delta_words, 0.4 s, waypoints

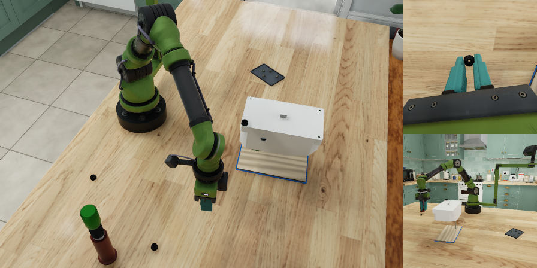R 16 795 492, 0 100 0, 14 0 99, 18. Camera 904, 0 74 67, 100 0 0

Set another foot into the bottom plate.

R right 40 up 67 away 123 cw 5 close 6
